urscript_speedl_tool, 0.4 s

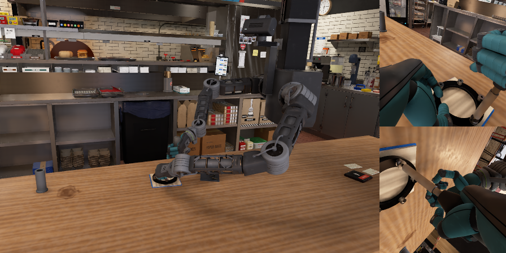R -109 476 1238, -97 25 -7, 16 35 -92, 0, tips 37 64 102, 20 36 71, 5 38 70, -9 34 66. L -83 567 1186, 15 71 69, 98 0 -21, 5, tips 18 -32 107, 18 -62 108, 6 -43 74, -10 -41 66. Base. Camera 623, 1 27 96, 100 -3 0

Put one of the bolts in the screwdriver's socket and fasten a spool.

speedl(in_tool([0.018, 0.004, 0.004, 0.02, 0.00, 0.00]), a=5) # right
rq_move(255) # right
set_thumb([0.000, 0.000, 0.000]) # right
set_index([0.000, 0.000, 0.000]) # right
set_middle([0.000, 0.000, 0.000]) # right
set_ring([0.000, 0.000, 0.000]) # right
speedl(in_tool([0.000, 0.000, 0.000, 0.00, 0.00, 0.00]), a=5) # left
rq_move(241) # left
set_thumb([0.000, 0.000, 0.000]) # left
set_index([0.000, 0.000, 0.000]) # left
set_middle([0.000, 0.000, 0.000]) # left
set_ring([0.000, 0.000, 0.000]) # left
set_base([0.000, 0.000, 0.000])
